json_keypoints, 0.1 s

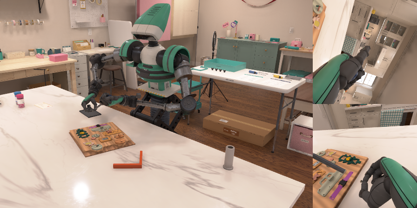R 489 -107 76, 13 67 -73, 99 -14 5, 0, tips 18 39 106, 19 52 108, 7 45 65, -10 42 58, -21 41 53. L 533 65 268, 53 -45 72, -85 -26 46, 0, tips 65 -96 80, 22 -42 77, 5 -42 78, -11 -35 72, -28 -44 74. Base. Camera 1409 1269 713, -70 -63 -34, -68 74 2
{"right": {"points": [473.0, -187.2, 163.6, 478.7, -105.8, 75.1, 498.5, -108.6, 76.0], "thumb": [18.0, 38.9, 106.1], "index": [19.1, 51.6, 107.7], "middle": [6.6, 44.6, 65.3], "ring": [-9.6, 41.9, 58.0], "little": [-21.3, 40.7, 52.9]}, "left": {"points": [470.2, 118.6, 180.8, 524.9, 62.5, 272.2, 541.9, 67.8, 263.1], "thumb": [64.9, -95.5, 79.9], "index": [21.5, -42.4, 77.3], "middle": [5.0, -41.9, 77.7], "ring": [-11.3, -35.0, 72.2], "little": [-28.4, -44.2, 74.2]}, "base": [0.0, 0.0, 0.000]}

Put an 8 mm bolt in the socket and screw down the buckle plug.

{"right": {"points": [472.8, -187.5, 163.7, 478.6, -106.0, 75.3, 498.3, -108.8, 76.2], "thumb": [18.7, 41.8, 104.9], "index": [20.0, 49.3, 105.9], "ring": [-9.8, 41.3, 58.5], "little": [-20.9, 40.2, 53.2]}, "left": {"points": [457.4, 87.8, 175.1, 511.6, 27.4, 264.1, 528.6, 34.1, 256.0], "thumb": [64.8, -95.7, 79.8], "index": [21.6, -41.9, 72.8], "middle": [5.0, -42.2, 73.2], "ring": [-11.4, -35.3, 67.8], "little": [-28.5, -43.3, 72.3]}}
